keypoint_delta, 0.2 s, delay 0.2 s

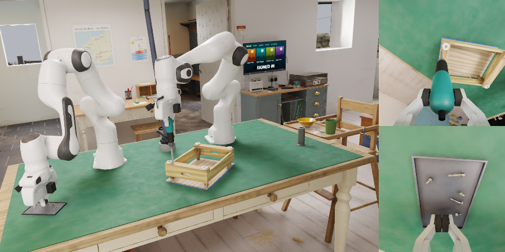R -637 612 1167, 0 100 1, 8 -1 100, 2. L -111 353 1356, 0 100 0, 36 0 93, 35. Camera 650, -2 27 96, 100 6 0

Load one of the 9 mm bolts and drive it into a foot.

R500500500500500505500500496 L500496501496501489504500507
